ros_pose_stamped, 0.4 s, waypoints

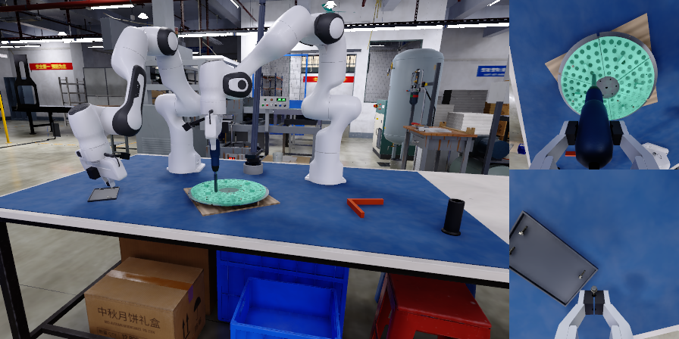R 534 -411 67, -26 8 -96, 31 95 -1, 2. L 436 -43 209, 1 1 -100, -97 -25 -1, 36. Camera 1406 326 380, -95 -21 -24, -22 97 1
right_pose: {position: {x: 0.5345, y: -0.4115, z: 0.0671}, orientation: {x: -0.155, y: -0.979, z: -0.018, w: 0.134}}
right_gripper: {position: 0.0016}
left_pose: {position: {x: 0.4360, y: -0.0427, z: 0.2092}, orientation: {x: -0.791, y: 0.612, z: 0.000, w: 0.006}}
left_gripper: {position: 0.0358}

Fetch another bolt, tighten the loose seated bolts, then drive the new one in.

right_pose: {position: {x: 0.5263, y: -0.3672, z: 0.0761}, orientation: {x: -0.237, y: -0.935, z: -0.063, w: 0.257}}
right_gripper: {position: 0.0000}
left_pose: {position: {x: 0.4360, y: -0.0418, z: 0.2053}, orientation: {x: -0.791, y: 0.612, z: 0.000, w: 0.004}}
left_gripper: {position: 0.0266}
